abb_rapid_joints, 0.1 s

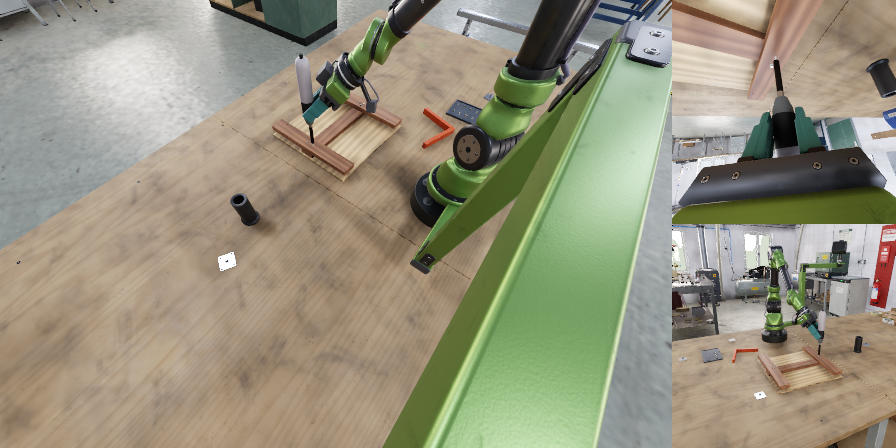R joints 29 3 28 136 78 24 -114, 397 68 150, 59 35 -73, -51 86 0, 32. Camera 19 449 527, 29 -37 -88, -79 -61 0
MoveAbsJ [29.1,3.3,27.6,136.2,77.9,23.5,-114.4], vmax, fine, tool0;
g_MoveTo 31.8;

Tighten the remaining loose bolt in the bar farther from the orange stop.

MoveAbsJ [28.9,3.9,27.7,136.2,78.7,22.9,-115.1], vmax, fine, tool0;
g_MoveTo 22.2;
